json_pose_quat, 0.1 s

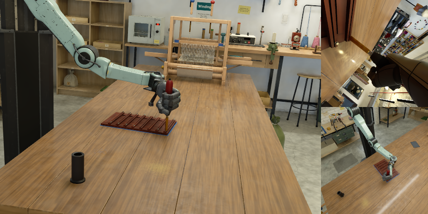R 586 459 145, 70 -71 -8, 71 70 -11, 0, tips 44 78 122, 27 50 78, 7 49 78, -13 43 74. Base. Camera 1913 -158 566, -87 40 -28, 40 91 7
{"arm": {"position": [0.586, 0.459, 0.145], "rotation": [0.608, 0.248, 0.693, -0.297], "gripper": 0.000, "thumb": [0.044, 0.078, 0.122], "index": [0.027, 0.050, 0.078], "middle": [0.007, 0.049, 0.078], "ring": [-0.013, 0.043, 0.074]}, "base": [0.000, 0.000, 0.000]}

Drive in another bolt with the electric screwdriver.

{"arm": {"position": [0.586, 0.458, 0.143], "rotation": [0.612, 0.246, 0.689, -0.301], "thumb": [0.041, 0.084, 0.118], "index": [0.027, 0.054, 0.066], "middle": [0.007, 0.050, 0.073], "ring": [-0.014, 0.050, 0.063]}}
